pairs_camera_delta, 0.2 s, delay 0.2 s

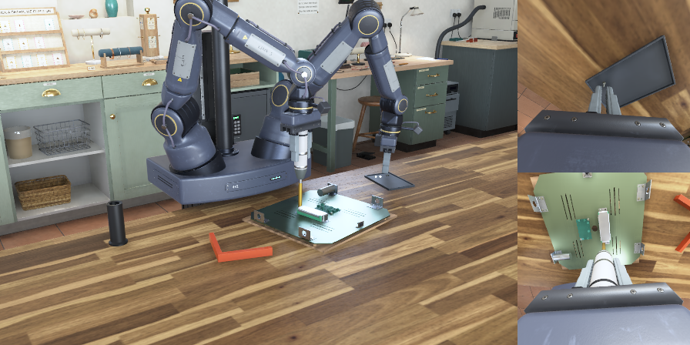R 114 -47 1550, 2 95 31, -73 22 -65, 35. L 423 -12 1913, -5 94 32, -27 30 -91, 8. Base. Camera 614, -2 -95 -31

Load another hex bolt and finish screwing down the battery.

R: position x=+0 y=-1 z=+1 rotation rx=+0.0 ry=+0.1 rz=+0.0 grip=-35 | L: position x=-1 y=+7 z=+3 rotation rx=+0.0 ry=+0.0 rz=+0.0 grip=+1 | base forward=+0 left=+0 turn_left=+0.0
